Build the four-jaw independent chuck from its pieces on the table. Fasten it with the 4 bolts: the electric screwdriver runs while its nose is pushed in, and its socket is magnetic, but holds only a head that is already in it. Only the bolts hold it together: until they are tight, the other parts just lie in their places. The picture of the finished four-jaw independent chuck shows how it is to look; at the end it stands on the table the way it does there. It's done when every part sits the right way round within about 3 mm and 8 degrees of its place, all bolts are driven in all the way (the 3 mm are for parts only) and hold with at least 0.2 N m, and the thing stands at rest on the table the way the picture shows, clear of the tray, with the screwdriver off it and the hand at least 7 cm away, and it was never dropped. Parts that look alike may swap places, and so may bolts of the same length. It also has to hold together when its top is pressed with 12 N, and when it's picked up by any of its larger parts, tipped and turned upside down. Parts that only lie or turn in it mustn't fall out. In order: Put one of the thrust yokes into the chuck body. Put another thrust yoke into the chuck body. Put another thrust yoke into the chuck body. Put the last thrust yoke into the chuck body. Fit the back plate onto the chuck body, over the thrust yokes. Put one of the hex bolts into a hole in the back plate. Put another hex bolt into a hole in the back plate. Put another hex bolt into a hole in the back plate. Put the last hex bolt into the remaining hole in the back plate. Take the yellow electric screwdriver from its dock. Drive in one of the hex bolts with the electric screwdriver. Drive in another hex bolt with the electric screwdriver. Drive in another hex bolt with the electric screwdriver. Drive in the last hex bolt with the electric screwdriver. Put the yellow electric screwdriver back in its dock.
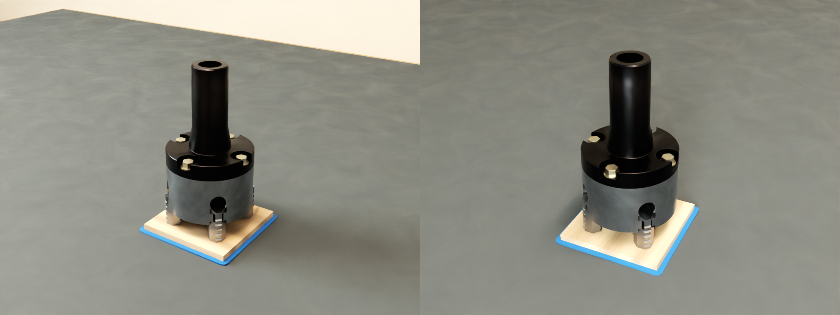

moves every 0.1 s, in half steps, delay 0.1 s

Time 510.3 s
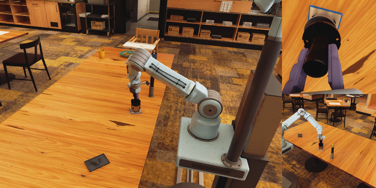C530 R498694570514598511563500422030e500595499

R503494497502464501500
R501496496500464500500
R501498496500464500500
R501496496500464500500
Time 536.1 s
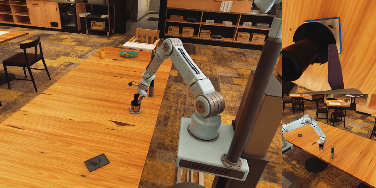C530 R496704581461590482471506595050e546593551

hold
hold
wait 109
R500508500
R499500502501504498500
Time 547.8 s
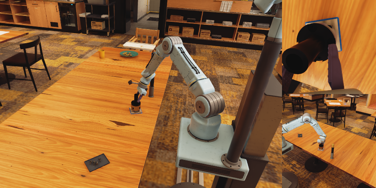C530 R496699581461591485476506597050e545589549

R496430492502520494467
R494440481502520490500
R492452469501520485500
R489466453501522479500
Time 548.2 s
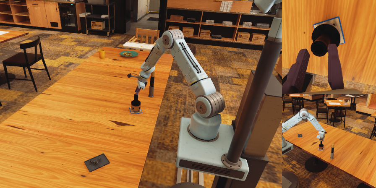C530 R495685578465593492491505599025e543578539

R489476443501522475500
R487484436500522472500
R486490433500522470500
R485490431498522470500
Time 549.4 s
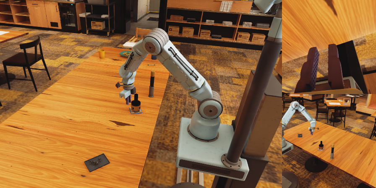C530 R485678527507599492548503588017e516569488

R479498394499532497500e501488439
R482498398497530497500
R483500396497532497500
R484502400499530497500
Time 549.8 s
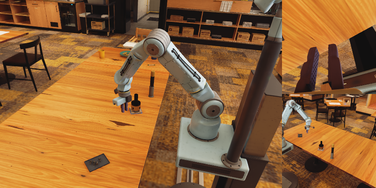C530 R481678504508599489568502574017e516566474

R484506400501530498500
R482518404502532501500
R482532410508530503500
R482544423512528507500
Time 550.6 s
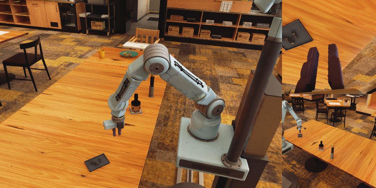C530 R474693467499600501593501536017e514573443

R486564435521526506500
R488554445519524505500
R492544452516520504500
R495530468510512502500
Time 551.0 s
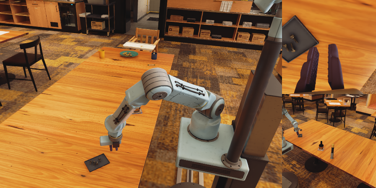C530 R471706454497599517599500517017e514589420

R496518482506506502500
hold
R499502497
R500500500500500500500
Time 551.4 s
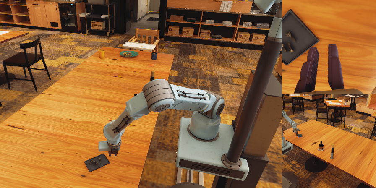C530 R470709450497598520599501513017e515596412

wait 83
R497500501
R492500504496498499500
R487500506490496498500
R475498510484496498500e470484559
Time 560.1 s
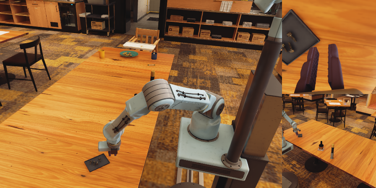C530 R470709450497598520599500513017e515596413

R464496512478492496500
R456494516472488494500
R453492517469488493500
R453494519469488493500
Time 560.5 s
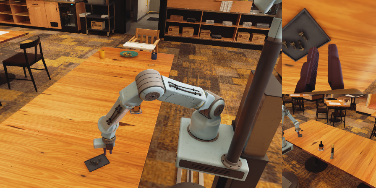C530 R462709453499600504598500519017e507593428

R453500517468488495500
R464510510472490494500
R477518504479492494500
R488524498482494496500
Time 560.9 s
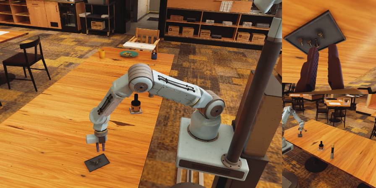C530 R453709456505598482596500528017e498596446

R497526497488496498500
R499522497492498497500
R499514497
hold
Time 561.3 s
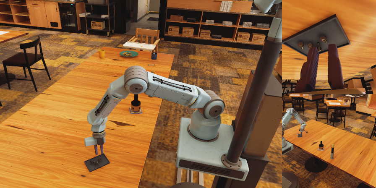C530 R451714455509596473595500531017e495601452

hold
hold
hold
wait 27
R501502498496498499500
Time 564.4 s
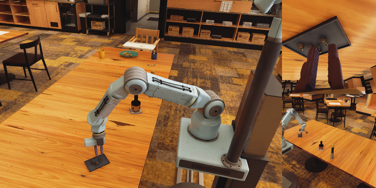C530 R451715455509596473595500531017e494602452

R501506496489496496500
R500510496481492495500
R498514495474490490500
R500518494470490489500
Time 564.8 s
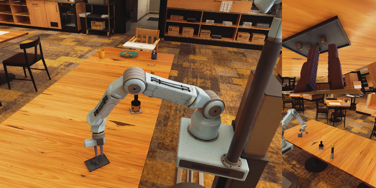C530 R451716455512593465594500534017e493604457

R501520492474492490500
R502516490479496492500
R501512492487500495500
R500508496
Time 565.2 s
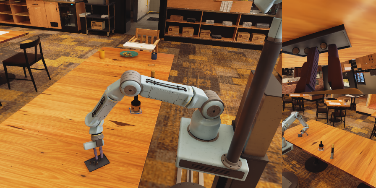C530 R451720453522583449592500540017e489613466

R500502496498500499500
hold
hold
R500500500500500500483
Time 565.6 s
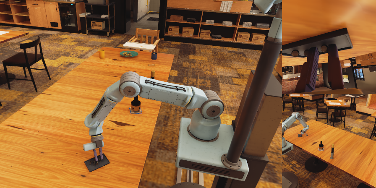C530 R451721452522582447592500540017e489614467

hold
hold
hold
hold
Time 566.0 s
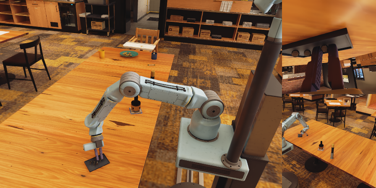C530 R451721452522582447592500540011e489614467

hold
hold
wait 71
R500496500
R500490500502498501500
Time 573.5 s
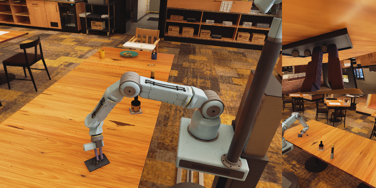C530 R451721452522582447592500540010e489614467

R500480504506494502500
R504470512506490502500
R512466526504486501500
R519466546502480501500
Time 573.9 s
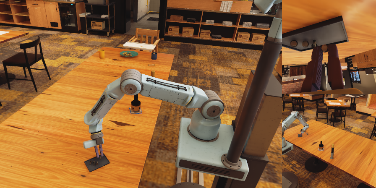C530 R452716454524584451589500545010e490610466

R528472564499476497500
R532480582493476495500
R536488594492474493500
R537490597496474494500e503502556
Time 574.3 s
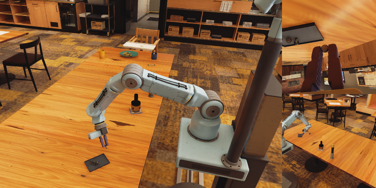C530 R458710470534582454580500560010e491606472

R538490595500474500500
R539488596504474506500
R541488596509472510500
R541486596513474516500
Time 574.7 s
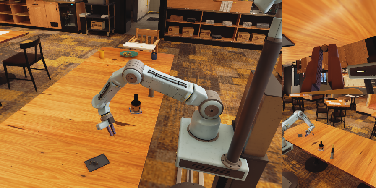C530 R467708491541583463566501575010e492604482

R543486597516474521500
R546486596518474521500
R543486592515474523500e526456522
R542486594513474524500
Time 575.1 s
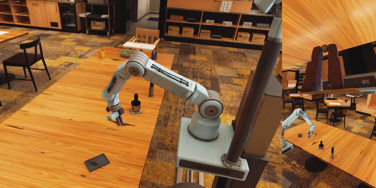C530 R476705512534592481550500587010e496596485

R545486598513472524500
R546486596512472526500
R543484592510474525500e536464547
R541484590509476527500
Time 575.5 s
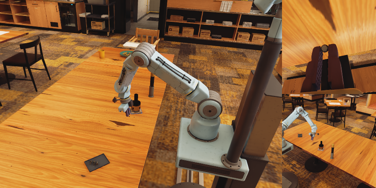C530 R486701533518598494531500595010e503587494

R537488580509478529500
R534490570506480530500
R530490562505482532500
R527490553505484532500e586472591
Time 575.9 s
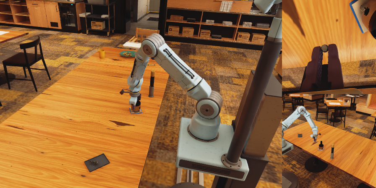C530 R494699550496600501515499599010e515579510

R525492543504488529500e585482582
R519494535502490524500e578490571
R515496529501492520500
R513496524500492517500
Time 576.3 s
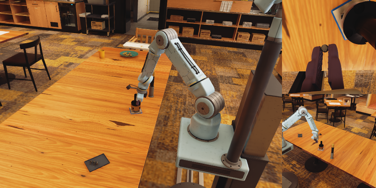C530 R499697560476597503507499600010e533575528

R514496526499492519500
R517496534500490523500e596516569
R520496539501490526500e604524570
R520496544500488530500e611532569
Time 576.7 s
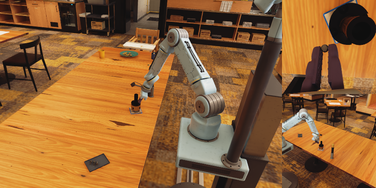C530 R502696566461592501501499600010e551577542

R521494546499486532500
R516498542498486533500
R507506532497484531500
R495514519497486525500
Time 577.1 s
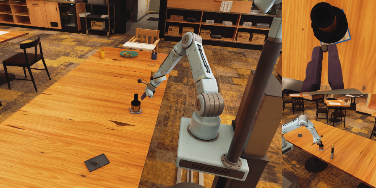C530 R506696575441581495491499600010e575585556

R486520510498488518500
R486518503500490513500
R487514500500494506500
R492508497499496504500
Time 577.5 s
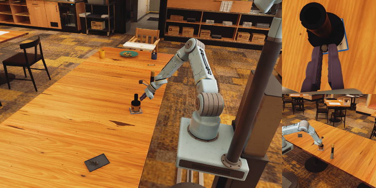C530 R503700577432573489482499598010e582596562

R497504497499498502500
R500500500
hold
hold
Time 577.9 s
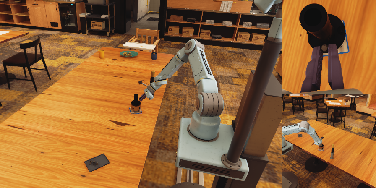C530 R503700577432572488481499598010e582598563

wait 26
R500502500
R500504500
R500508500
R500510500
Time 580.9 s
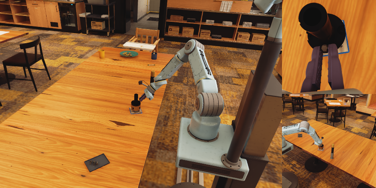C530 R503701577432572488481499598010e582598563

R499510502
R499508502
R500506500
hold
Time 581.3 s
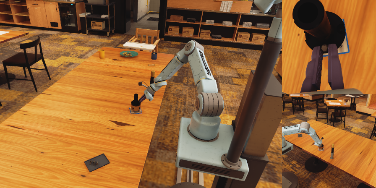C530 R503703577432572488481499598010e582600564

R500500500
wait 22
R502502501
hold
hold
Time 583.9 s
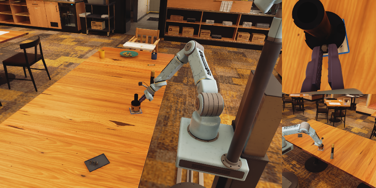C530 R503703577432572488481499598010e582600564

R502502501
hold
R502500501
R502500501
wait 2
R502502501
R502504501
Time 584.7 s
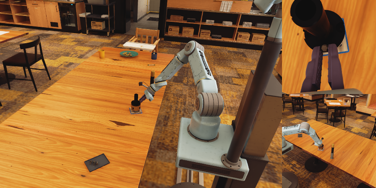C530 R503703577432572488481499598010e583601564

R502504501
R502504501
hold
hold
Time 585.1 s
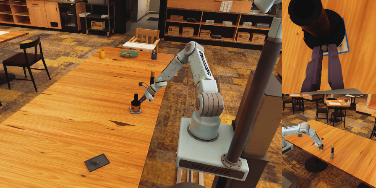C530 R503704577432572488481499598010e583601565

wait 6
R501502503
hold
R500502504501500498514
R500502504501500498506
R501500503
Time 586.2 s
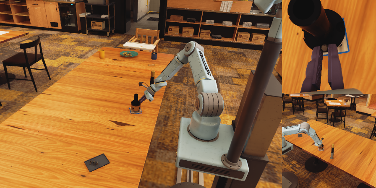C530 R503704578432572487481499598011e582601565

hold
hold
hold
hold
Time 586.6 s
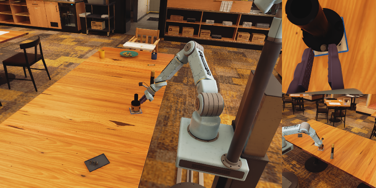C530 R503704578432572487481499598025e582601564

hold
hold
R499500502
R499498504
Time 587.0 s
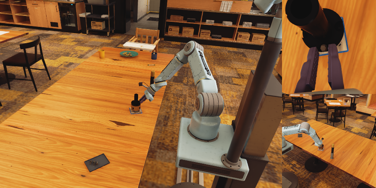C530 R503704578432572487481499598017e582601564

hold
hold
hold
hold
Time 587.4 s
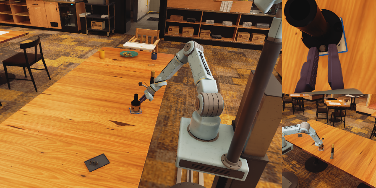C530 R503703578432572487481499598017e582601564

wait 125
R502494501500502500500
R502484501501506498500
R503470497501510496500
R502454490500512496500
R496436482500518496500
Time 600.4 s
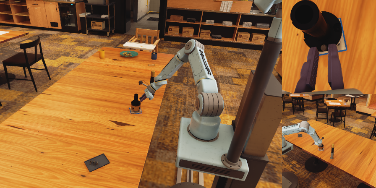C530 R503700578433573491485499599017e583597563

R491426473501520498500
R488434470500518500500
R489450472499514502500
R486454474501512503500
